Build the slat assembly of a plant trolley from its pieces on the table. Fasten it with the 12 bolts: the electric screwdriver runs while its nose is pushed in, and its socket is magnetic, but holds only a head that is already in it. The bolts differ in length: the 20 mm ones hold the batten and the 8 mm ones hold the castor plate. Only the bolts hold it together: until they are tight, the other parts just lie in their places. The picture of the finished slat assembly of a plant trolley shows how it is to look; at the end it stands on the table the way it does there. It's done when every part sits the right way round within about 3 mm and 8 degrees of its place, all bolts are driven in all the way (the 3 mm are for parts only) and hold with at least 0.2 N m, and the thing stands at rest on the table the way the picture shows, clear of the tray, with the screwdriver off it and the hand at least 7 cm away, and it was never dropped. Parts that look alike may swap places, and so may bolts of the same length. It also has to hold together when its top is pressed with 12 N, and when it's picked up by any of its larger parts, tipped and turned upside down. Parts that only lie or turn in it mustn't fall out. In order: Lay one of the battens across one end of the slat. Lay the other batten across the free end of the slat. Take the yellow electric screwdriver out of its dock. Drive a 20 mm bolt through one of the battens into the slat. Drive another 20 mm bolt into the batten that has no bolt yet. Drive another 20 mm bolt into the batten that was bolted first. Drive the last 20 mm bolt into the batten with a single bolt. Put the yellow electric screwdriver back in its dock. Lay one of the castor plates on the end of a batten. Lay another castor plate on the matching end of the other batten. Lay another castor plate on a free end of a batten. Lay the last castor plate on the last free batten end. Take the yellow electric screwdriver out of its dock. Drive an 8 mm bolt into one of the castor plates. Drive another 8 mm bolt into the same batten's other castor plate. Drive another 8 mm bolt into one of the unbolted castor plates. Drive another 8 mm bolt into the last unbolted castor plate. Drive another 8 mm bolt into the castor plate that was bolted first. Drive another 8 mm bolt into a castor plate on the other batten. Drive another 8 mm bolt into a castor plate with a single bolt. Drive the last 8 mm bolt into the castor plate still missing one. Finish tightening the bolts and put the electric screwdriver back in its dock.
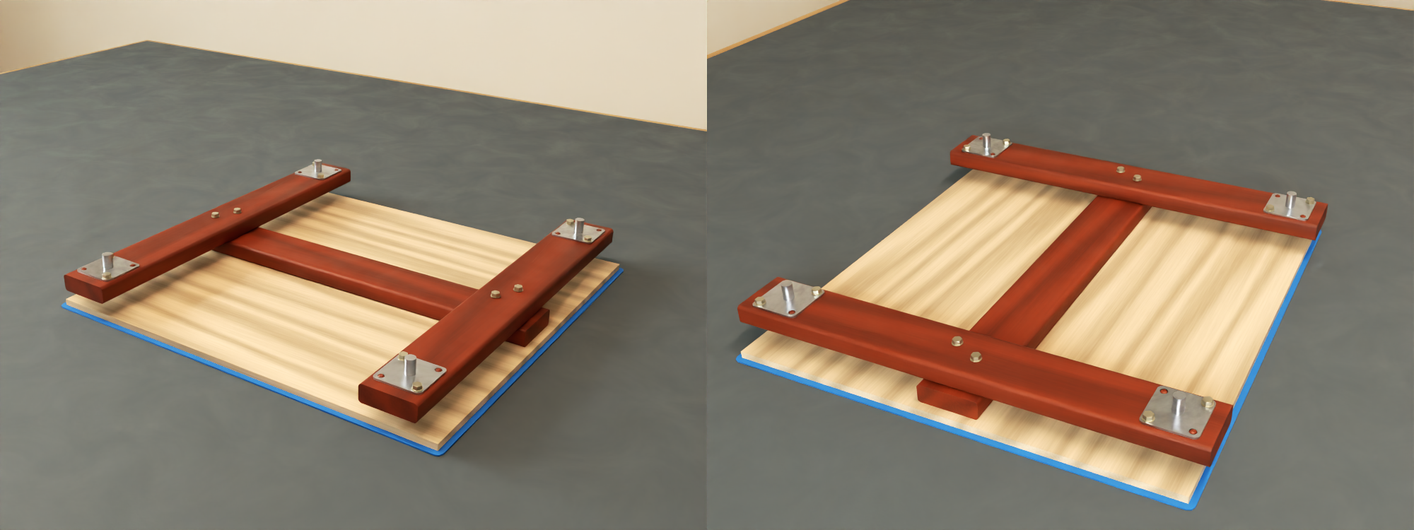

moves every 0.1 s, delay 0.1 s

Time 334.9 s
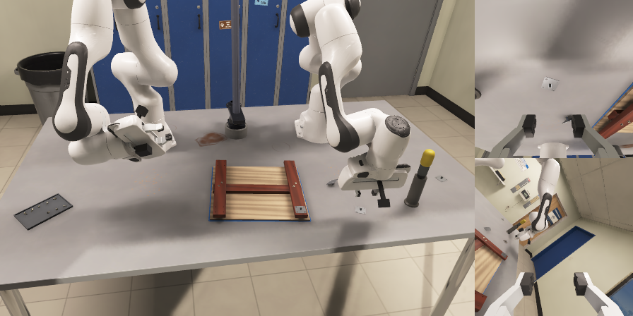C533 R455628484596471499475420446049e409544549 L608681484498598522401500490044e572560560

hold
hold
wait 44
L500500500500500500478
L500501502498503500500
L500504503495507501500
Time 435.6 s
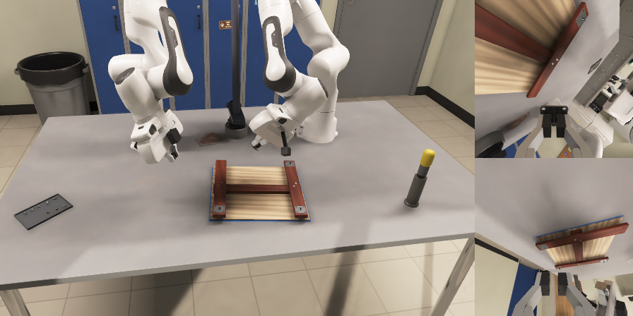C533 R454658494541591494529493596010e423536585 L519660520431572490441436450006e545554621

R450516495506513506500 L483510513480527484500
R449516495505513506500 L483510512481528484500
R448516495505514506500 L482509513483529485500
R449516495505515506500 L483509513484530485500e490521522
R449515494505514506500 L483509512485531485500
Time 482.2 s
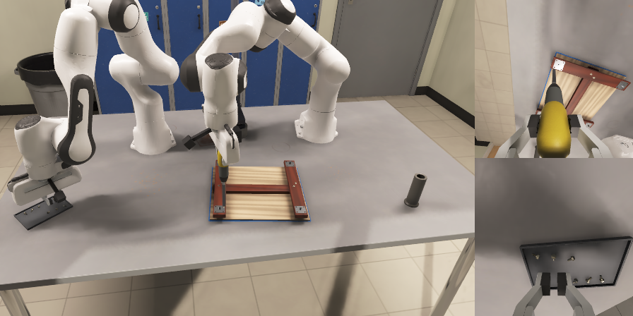C533 R358694481499600499429499429008e406554533 L495643473503600501466501594034e530576587

hold
hold
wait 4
R500501500500499500500 L499500500
R500504501 L498503500
R499508501500498500500 L498506500
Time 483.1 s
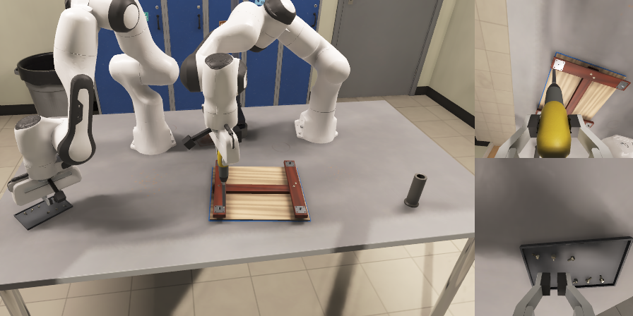C533 R358694481499600499430499429008e406554533 L494643473503600501466501594034e530577587

R499510501 L499506500
R499509500500499500500 L499505501
R499506500 L499503501
R499504500 L499503500
R500504500 L500502499
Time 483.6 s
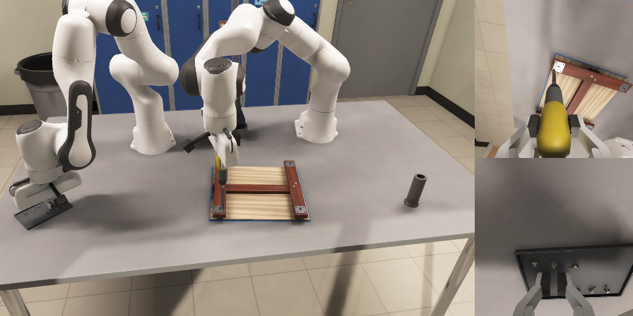C533 R358698482499600499431499427008e404556530 L494646473503600501466501594034e529577587

R500504500
R500503500 L501500500
hold
R500501500 L501499501
R500501500 L500499501
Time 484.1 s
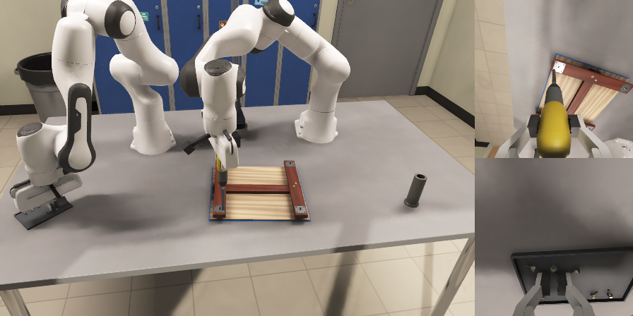C533 R357700482499600499431499427008e404558529 L494647473503600501466501594034e529578586

L499500501
R500500500500500500492
R500500500 L499500499
hold
L500501499
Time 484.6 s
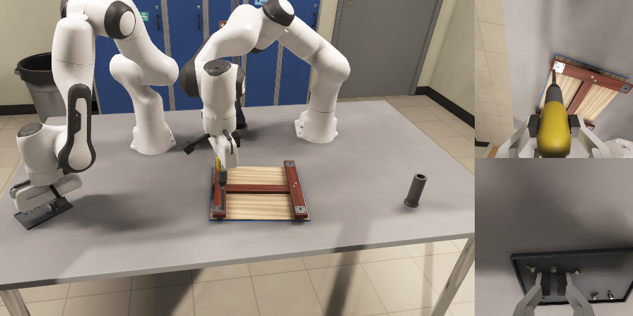C533 R358700482499600499431499427002e404558529 L494648473503600500466501594034e529578586

L501500500
hold
L500499500
hold
hold
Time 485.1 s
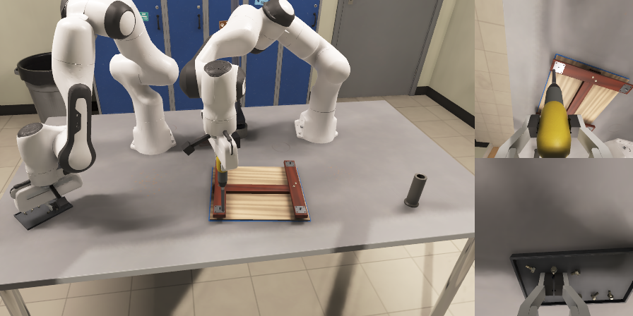C533 R358700482499600499431499427002e404558529 L494648473503600501466501594034e529578586

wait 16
L501499499
hold
L501499499
L500500499
L500501499
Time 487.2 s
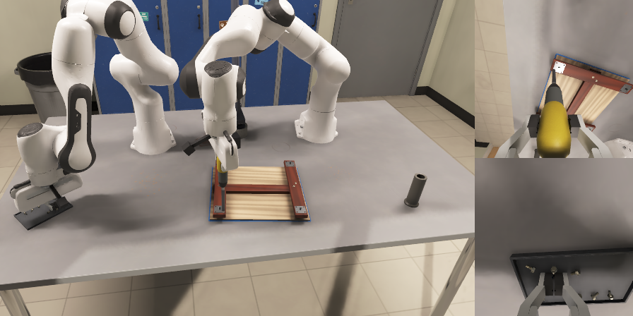C533 R358700482499600499431499427002e404558529 L494648473503600501466500594034e529578586

L501502500
hold
L500501500
hold
hold
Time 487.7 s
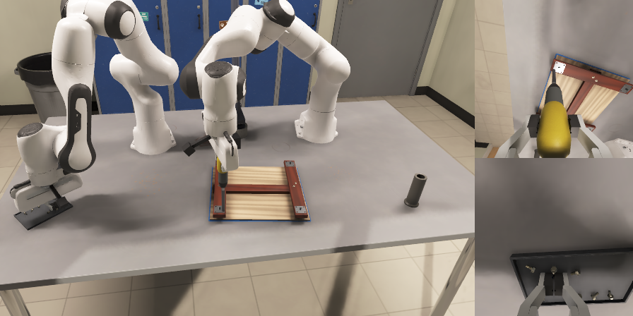C533 R358700482499600499431499427002e404558529 L494648473503600501466500594034e529578586

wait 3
L499500501
L499500502
L499500502
L499500502
Le498503501
hold
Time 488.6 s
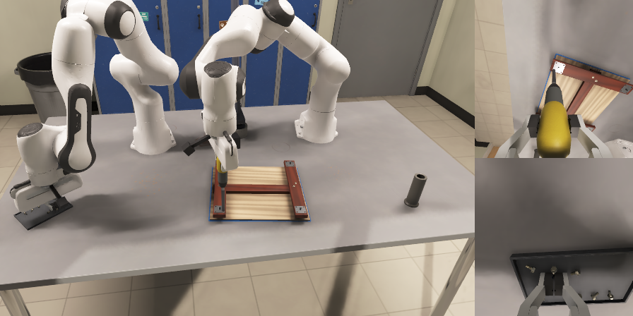C533 R358700482499600499431499427002e404558529 L494648473503600500466501594034e529578587

hold
L500500500
hold
L500501499
hold
hold
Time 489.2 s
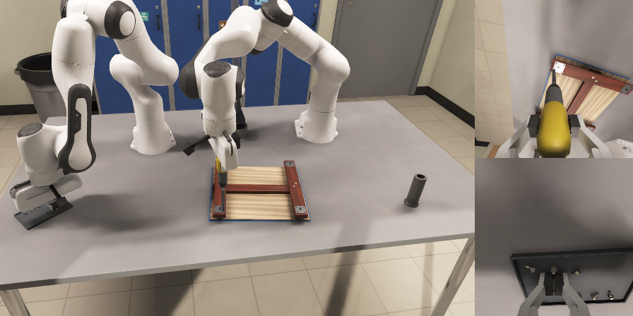C533 R358700482499600499431499427002e404558529 L494648473504600501466501594034e528579586

hold
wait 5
R500499500
R500495500 L500502501
R501490500500499499500 L500503501
R506484499501498498500 L500504500
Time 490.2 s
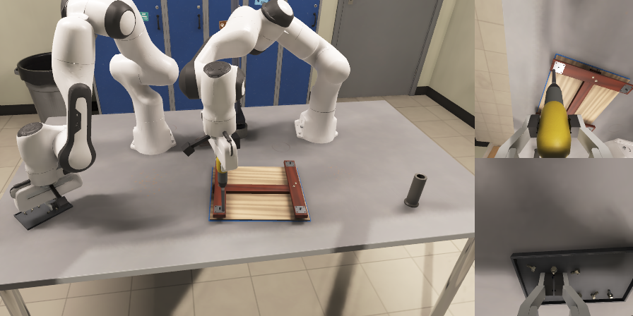C533 R358699482499600499431499427002e404557529 L494649473504600500466501594034e528579587

R513480498503495495500 L500504500
R525478495505491490500 L501505500
R536480494506487485500
R545482492506484482500
R549483492506482480500 L500504501
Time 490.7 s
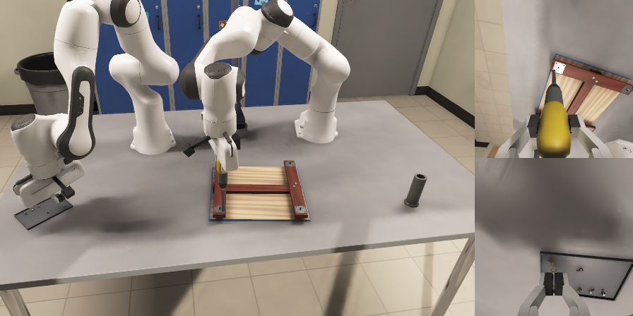C533 R370689480516599507445515418002e407550538 L494649473503600500466501594034e528579587

R550483492506482478500
R550483492505483477500
R550483491503484476500
R551484491502484476500 L500505500
R550484491501485475500
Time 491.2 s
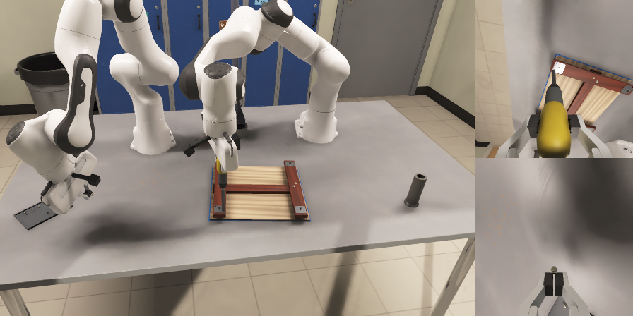C533 R394681476544587523480535408002e408550538 L494649473503600500466501594034e528579587

R550484491500486474500
R550483491499488474500e494510488
R551483491498488474500
R550483491497490473500 L500505501
R551483492497491472500
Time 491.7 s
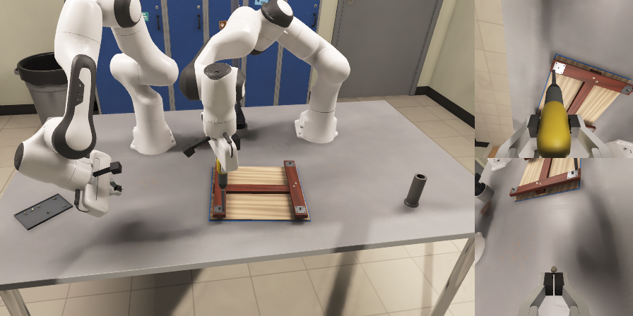C533 R420672472569562538520534408002e407554533 L494650473503600500466501594034e528579587

R551483491497492472500
R549483491496493472500
R545484492496495474500 L500505500
R539486493496497477500
R529490495497498482500
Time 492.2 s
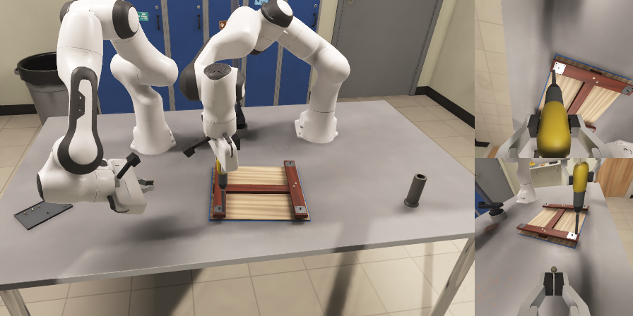C533 R448662467585525547546508412002e405563523 L494650473504600500466501594034e528579587

R517494497498499489500
R508497498500500495500
R503499499500500498500
hold
hold
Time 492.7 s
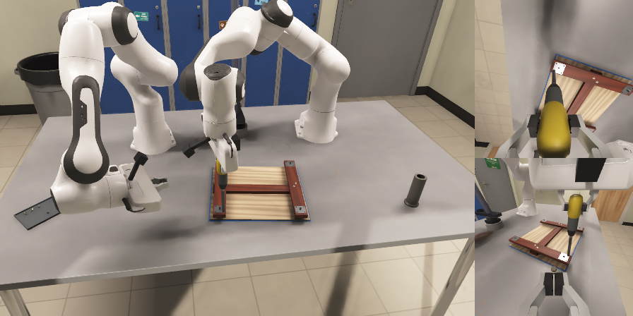C533 R455660466586514548549499413002e405565521 L494650473503600500466501594034e528579587

hold
hold
L500504501
hold
hold
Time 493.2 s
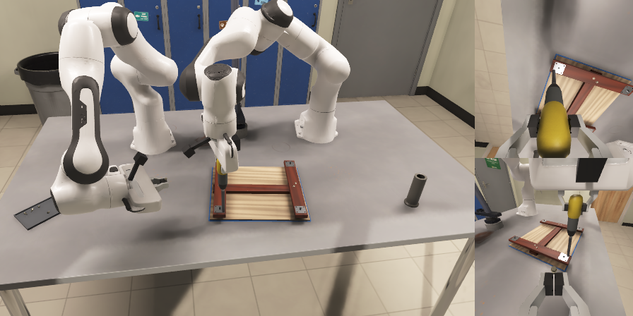C533 R455660466587514548549499413002e405565521 L494650473503600500466501594034e528579587

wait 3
L500500500
L500497500
hold
L500500500
hold
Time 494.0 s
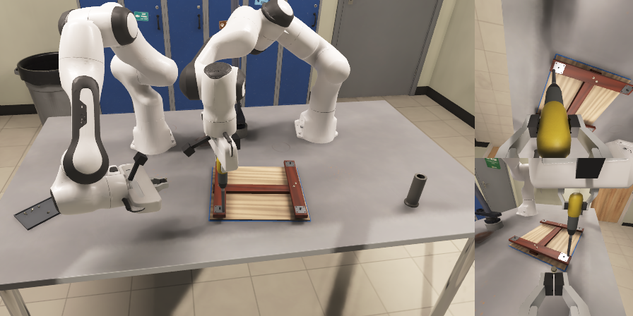C533 R455660466587514548549499413002e405565521 L494649473503600500466501594034e528579587

hold
hold
hold
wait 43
R504501503
R510502506
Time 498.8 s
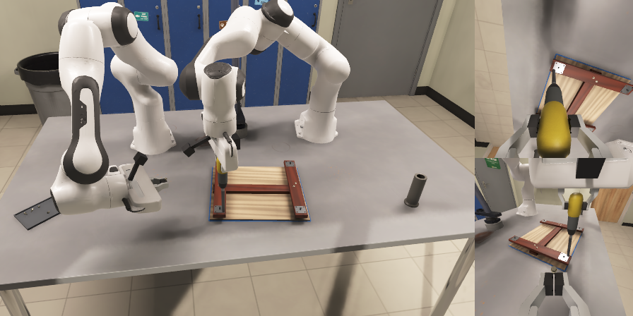C533 R455660466587514548549499413002e405565521 L494649473503600500466501594034e528579587

R522503512 L500498500
R533504518 L500496500
R542506523 L499494500
R544507525 L499492500
R545507526 L500490500
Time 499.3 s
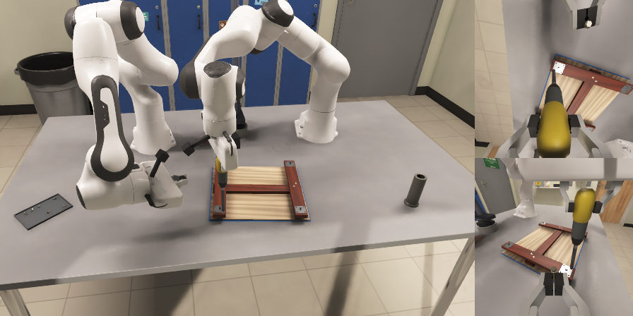C533 R472662476587514548549499413002e411562523 L494648473503600500466501594034e529578587

R545507525 L502488501
R543507524 L502479507
R541507523 L503470514e504486514
R533506519 L504461520
R522504512 L506457525501500499500
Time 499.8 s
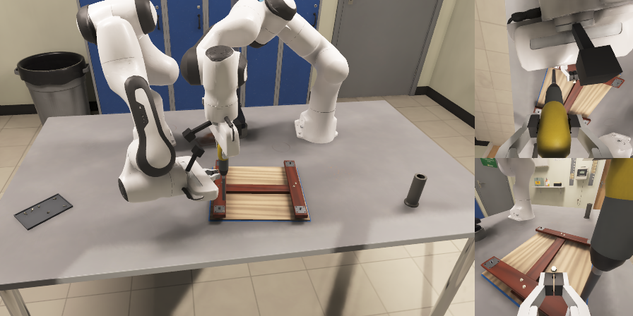C533 R493666488586514548549500413002e418560525 L495638477503600500466501594034e530574590

R511502506 L506456527e512476525
L506458527
L504466523
L502476516
L501488508
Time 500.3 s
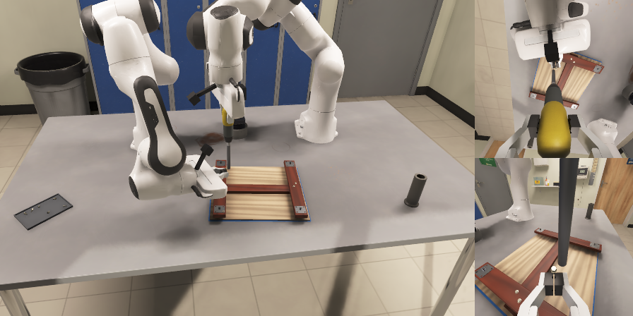C533 R497667490587514548549500413002e421560525 L498617490503600501466500594034e537561603

L500495503
hold
hold
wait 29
L498500499
L496502498
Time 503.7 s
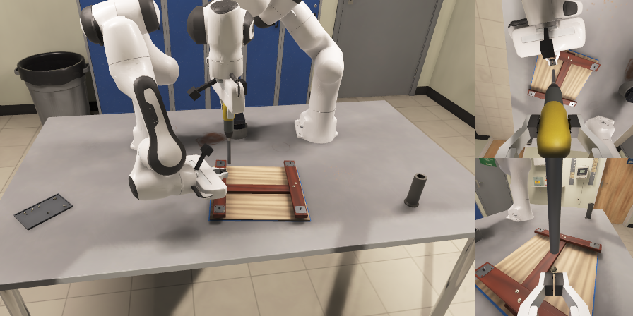C533 R497667490587514548549500413002e421560525 L497616491504600501466500594034e537561603

L494504498
L494504497
L496505498
L499505499
L500504500e497503501
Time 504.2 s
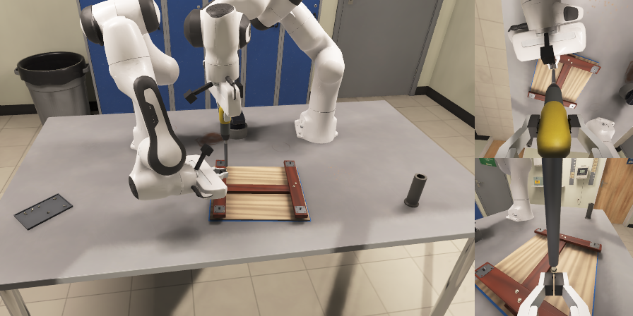C533 R497667490587514548549500413002e421560525 L495618490504600501466500594034e536562602

L500503500
L500504501
L500505500
L500507500
L500509501
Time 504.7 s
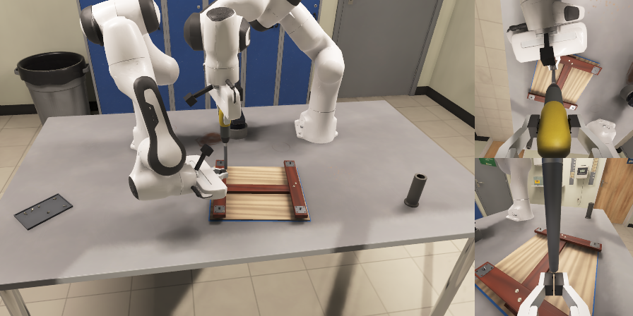C533 R497667490587514548549500413002e421560525 L495620490503600501466500594034e535563602

L501508501
hold
hold
hold
L499501501
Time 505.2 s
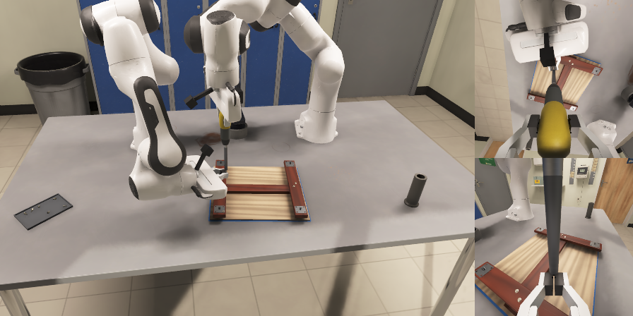C533 R497667490587515548548500413002e421560525 L495621490504600501466500594034e535563603

L499497500
L499497500
hold
hold
hold
hold
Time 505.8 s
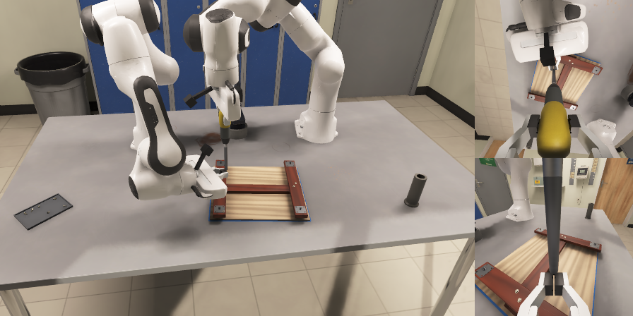C533 R497667490587514548549500413002e421560525 L495621490504600501466500594034e535563602

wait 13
L500499500
R500500500500500500515
R500500500500500500508
hold
L500498500
hold
hold
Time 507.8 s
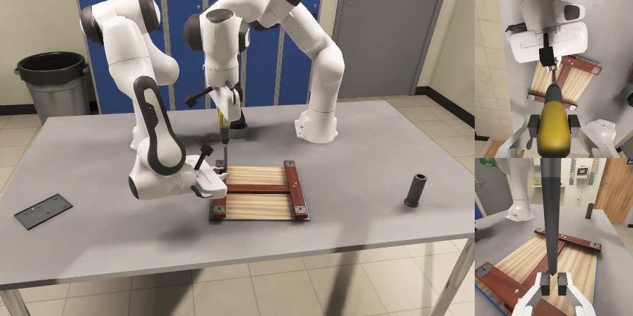C533 R497667490587514548549500413010e421560525 L495620490504600501466500594034e535563602

R499500499 L500498500
R495499497 L500495500
R489498494 L500492503
R482497491499500500500 L500491509
R476498489495500499500 L499496518e502495516
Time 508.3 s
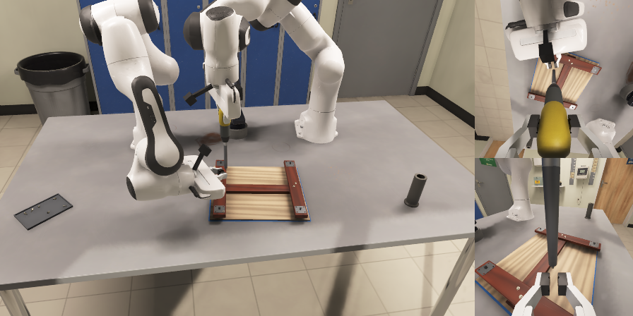C533 R495666489587514548549500413010e420560525 L495619490504600501466500594034e536562602

R471500489488498498500 L498505528
R467502491480496496500 L498513536
R464504494472494495500 L499517540e505495535
R462507497467492494500 L498519542
R462507498464489494500 L497519543
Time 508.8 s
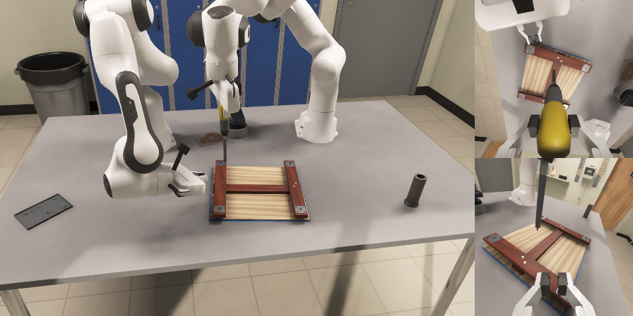C533 R477667484585525547553467422010e414557528 L494623508503600501466500594034e539559620

R462508497464488494500 L498519543501500500500e508499534
R462507497465487495500 L498520543
R462508497466485495500 L497521540
R462507495466483495500 L498521537
R461508495467482496500 L499520531
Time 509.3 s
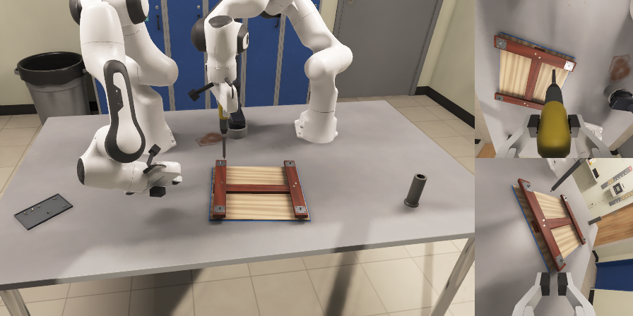C533 R457671482578546543559423474010e410553534 L492635530503600501466500594034e543559637

R460508493467481496500 L499518521e502505516
R461508493468480497500 L499515512
R461508494469478497500 L500510505
R461507494470477497500 L500505501
R460508495471476498500 L500502500
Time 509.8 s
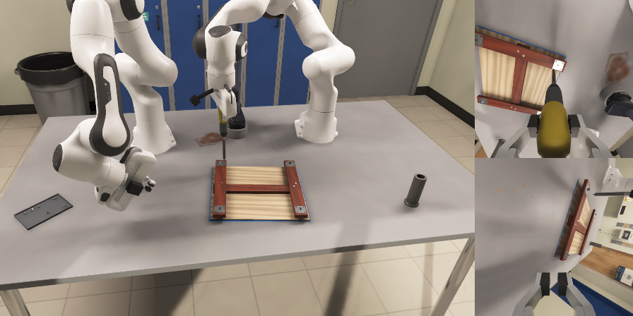C533 R435675479567564537549424544010e407550537 L492643538503600502466500594034e543561641

R460507495472474499500
R461506497473473499500
R461507500474473500500
R461507502475472501500
R460507504476470501500
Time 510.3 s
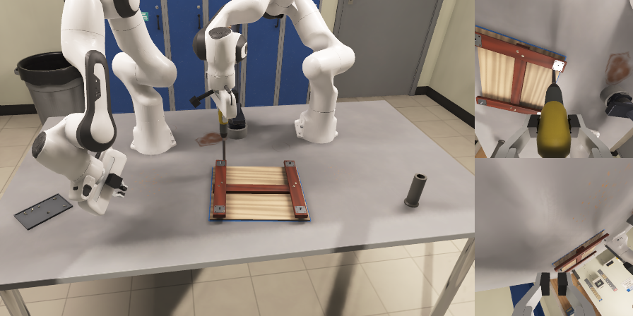C533 R414679477552580529512460591010e404549541 L492643538503600502466500594034e543560641

R460507505478469501500
R461507505479469502500
R462507505480468503500
R461507504481467504500
R460507503482467505500
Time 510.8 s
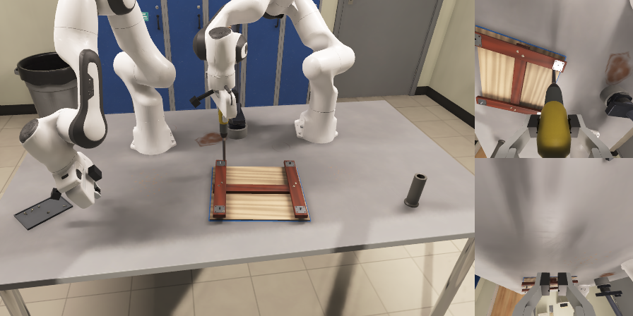C533 R395682479537590521462495592010e401548544 L492643538503600502466500594034e543560641

R460507502484466506500
R461507500485465506500
R461507499487465506500
R460507498488465508500
R461507498489466508500
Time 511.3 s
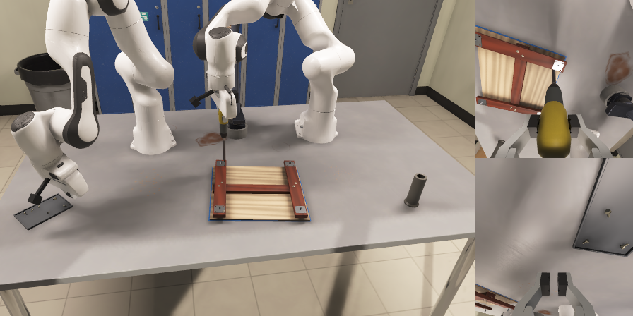C533 R372686479516598509410511543010e394549545 L492643538503600502466500594034e543560641

R463508498491467508500e482507500
R467510499493471508500e477509501
R477512499495479506500e478510500
R486513499497487504500
R494511499e487508498
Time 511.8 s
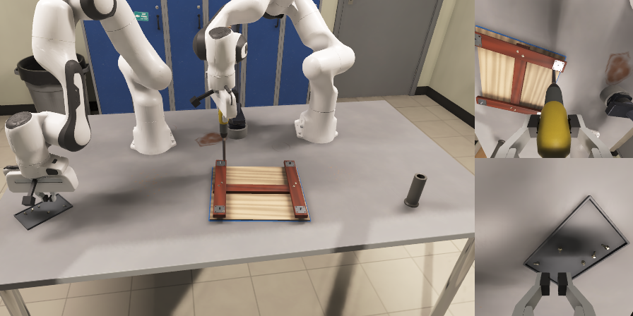C533 R356690479502600501400502494010e386552545 L492643538503600502466500594034e543560641

R498507499
R500503500
hold
hold
hold
hold
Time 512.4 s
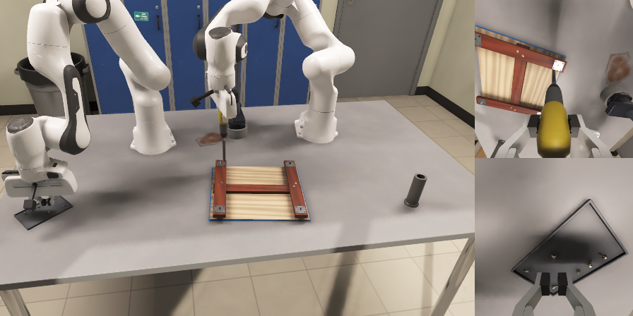C533 R355694478500600500401500490010e382555545 L492643538503600502466500594034e543561641

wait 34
R500502500500502500500 L500501500
R500505500500505500500 L500504499
R501508500500507500500e494505498 L500506499
R501509500500508500500 L501506500
R501509500500506500500 L500505501
R501507500 L500503500
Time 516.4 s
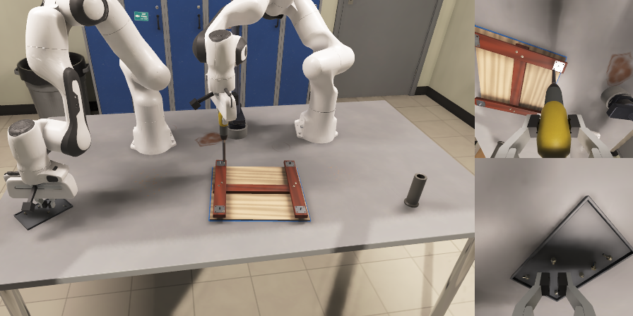C533 R355697478500600500400500499010e381556543 L492646538503600502466499594034e543561640

R500506501 L500502500
R500505500 L499501499
R500503499 L500501500
R500502500 L501500500
R500501500
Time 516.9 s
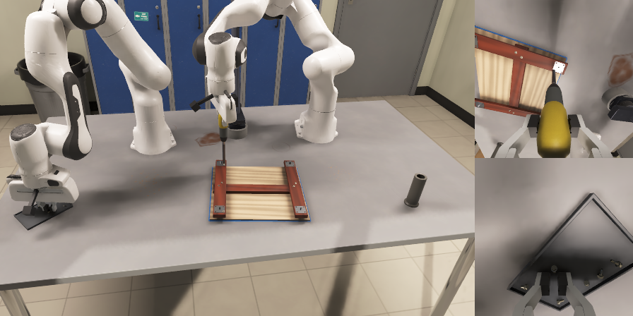C533 R355700478500600500400500501010e380558541 L492647538503600502466500594034e542561640

L501500501
R500501500 L500500502
R500501500500500500491
L499500500
L499500499
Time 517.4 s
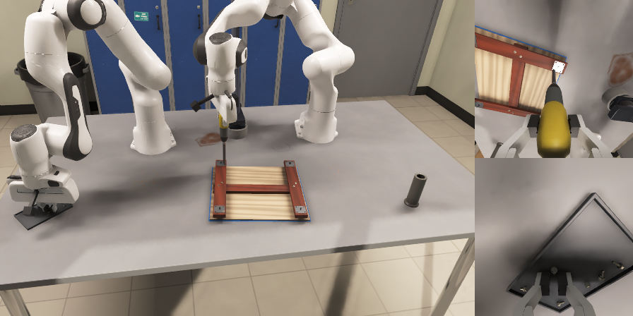C533 R355700478500600500400500501010e380558541 L492647538503600502466500594034e542561640

L500501499
hold
L501501500
hold
hold
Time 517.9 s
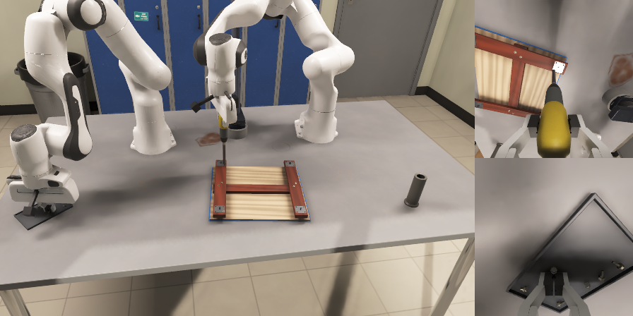C533 R355700478500600500400500501002e380558541 L492648538503600502466500594034e542561640

hold
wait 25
L500499499
L501499498
hold
hold
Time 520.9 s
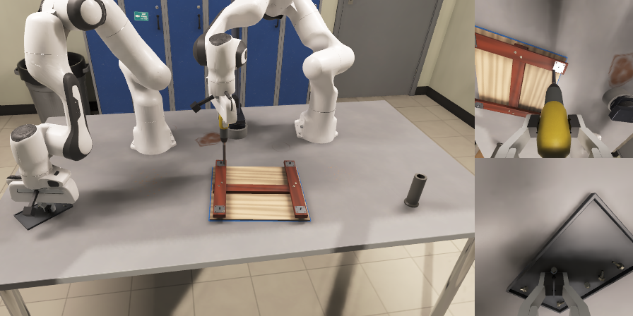C533 R355700478500600500400500501002e380558541 L492648538503600502466499594034e542561640

L500501500
L500502500
hold
hold
hold
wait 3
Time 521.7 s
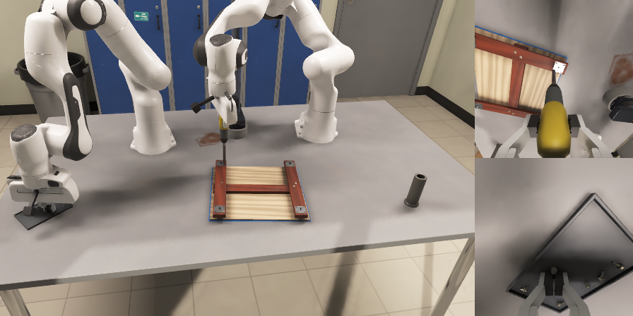C533 R355700478500600500400500501002e380558541 L492648537503600502466499594034e542561639

hold
L499500501
L499500502
L498500502
hold
L499500501
hold
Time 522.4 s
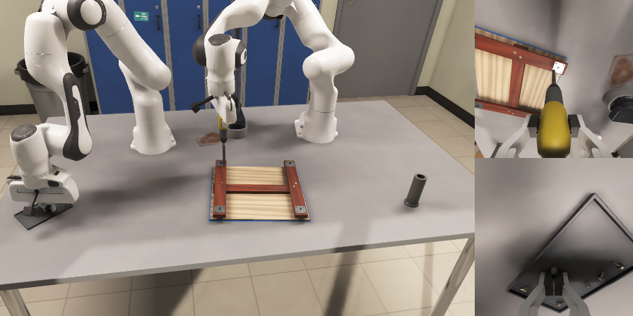C533 R355700478500600500400500501002e380558541 L492648538503600501466500594034e542561640

hold
hold
L501500499
hold
hold
hold
